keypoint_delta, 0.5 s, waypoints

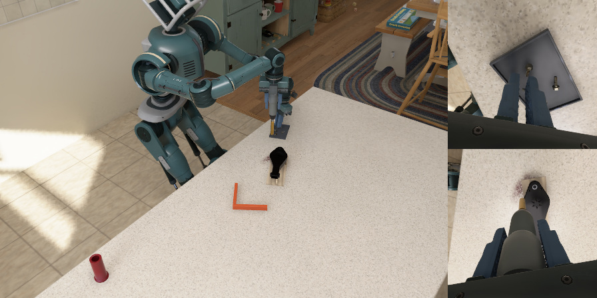R 161 923 1481, 0 100 1, 99 0 -13, 38. L 213 1170 1711, -12 99 -7, 47 0 -88, 9. Base. Camera 1199, -2 61 79, 100 4 0

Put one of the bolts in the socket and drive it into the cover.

R500499500509500499490500502 L503507498501500495497500503 B500500500
